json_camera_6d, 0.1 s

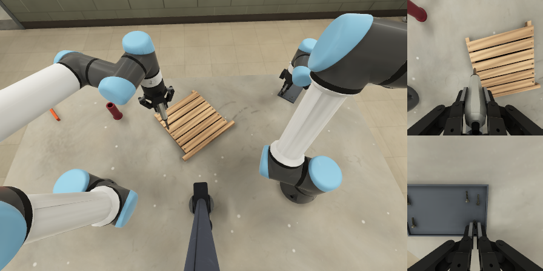R 432 -238 1033, 0 45 89, -59 72 -36, 5. L -169 -116 754, 1 45 89, 90 -39 18, 27. Camera 844, 0 -45 -89
{"right": {"position": [0.432, -0.238, 1.033], "rotation": [0.806, 0.529, -0.265, -0.592, 0.721, -0.360], "gripper": 0.005}, "left": {"position": [-0.169, -0.116, 0.754], "rotation": [-0.427, -0.805, 0.413, 0.904, -0.386, 0.183], "gripper": 0.027}}

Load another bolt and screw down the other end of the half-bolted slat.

{"right": {"position": [0.432, -0.238, 1.033], "rotation": [0.806, 0.529, -0.265, -0.592, 0.721, -0.360], "gripper": 0.000}, "left": {"position": [-0.169, -0.115, 0.755], "rotation": [-0.427, -0.804, 0.413, 0.904, -0.386, 0.183], "gripper": 0.017}}
